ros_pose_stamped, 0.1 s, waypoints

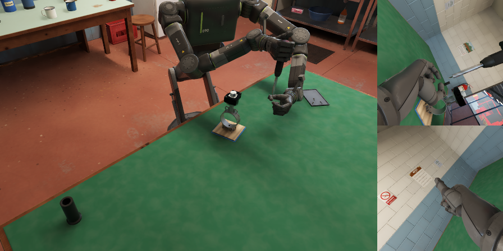R 635 123 399, 70 71 8, 70 -70 17, 0, tips 66 95 80, 22 41 71, 5 37 67, -11 36 67, -29 47 73. L 609 60 151, -10 -96 25, -99 11 2, 4, tips 18 -34 106, 18 -61 108, 6 -44 73, -10 -40 65, -21 -40 59. Base. Camera 1429 -578 835, -73 24 -64, 31 95 0
right_pose: {position: {x: 0.6354, y: 0.1228, z: 0.3988}, orientation: {x: -0.600, y: -0.317, z: -0.699, w: 0.226}}
right_gripper: {position: 0.0000}
right_thumb: {thumb_x: 0.0664, thumb_y: 0.0946, thumb_z: 0.0798}
right_index: {index_x: 0.0223, index_y: 0.0407, index_z: 0.0706}
right_middle: {middle_x: 0.0050, middle_y: 0.0371, middle_z: 0.0673}
right_ring: {ring_x: -0.0111, ring_y: 0.0363, ring_z: 0.0671}
right_little: {little_x: -0.0291, little_y: 0.0467, little_z: 0.0730}
left_pose: {position: {x: 0.6085, y: 0.0599, z: 0.1507}, orientation: {x: 0.417, y: -0.450, z: 0.523, w: 0.592}}
left_gripper: {position: 0.0037}
left_thumb: {thumb_x: 0.0175, thumb_y: -0.0337, thumb_z: 0.1059}
left_index: {index_x: 0.0182, index_y: -0.0607, index_z: 0.1081}
left_middle: {middle_x: 0.0062, middle_y: -0.0441, middle_z: 0.0730}
left_ring: {ring_x: -0.0097, ring_y: -0.0400, ring_z: 0.0652}
left_little: {little_x: -0.0212, little_y: -0.0402, little_z: 0.0585}
base: {forward: 0.0000, left: 0.0000, turn_left: 0.000}

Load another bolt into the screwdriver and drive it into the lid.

right_pose: {position: {x: 0.6191, y: 0.0900, z: 0.4390}, orientation: {x: -0.601, y: -0.321, z: -0.697, w: 0.223}}
right_thumb: {thumb_x: 0.0640, thumb_y: 0.0955, thumb_z: 0.0799}
right_index: {index_x: 0.0226, index_y: 0.0420, index_z: 0.0670}
right_middle: {middle_x: 0.0050, middle_y: 0.0394, middle_z: 0.0627}
right_ring: {ring_x: -0.0114, ring_y: 0.0384, ring_z: 0.0644}
right_little: {little_x: -0.0291, little_y: 0.0469, little_z: 0.0727}
left_pose: {position: {x: 0.6085, y: 0.0594, z: 0.1506}, orientation: {x: 0.417, y: -0.450, z: 0.523, w: 0.592}}
left_gripper: {position: 0.0039}
left_thumb: {thumb_x: 0.0176, thumb_y: -0.0338, thumb_z: 0.1059}
left_index: {index_x: 0.0182, index_y: -0.0606, index_z: 0.1080}
left_middle: {middle_x: 0.0060, middle_y: -0.0440, middle_z: 0.0743}
left_little: {little_x: -0.0212, little_y: -0.0395, little_z: 0.0599}
base: {forward: -0.0003, left: 0.0008, turn_left: -0.001}
